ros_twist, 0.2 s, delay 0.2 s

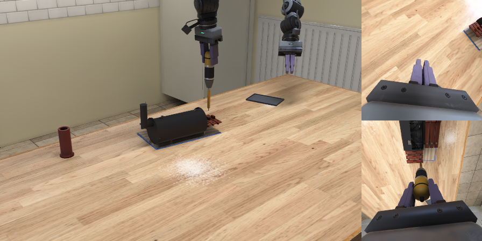R 333 -135 265, 0 11 -99, -100 0 0, 35. L 409 250 173, 42 -48 -77, -76 -65 -1, 8. Base. Camera 1435 -1183 647, -71 59 -38, 64 77 -1

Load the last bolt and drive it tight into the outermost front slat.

right_twist: {linear: {x: -0.001, y: 0.001, z: -0.021}, angular: {x: 0.00, y: 0.00, z: 0.00}}
right_gripper: {position: 0.000}
left_twist: {linear: {x: 0.000, y: 0.000, z: 0.000}, angular: {x: 0.00, y: 0.00, z: 0.00}}
left_gripper: {position: 0.009}
cmd_vel: {linear: {x: 0.000, y: 0.000}, angular: {z: 0.00}}
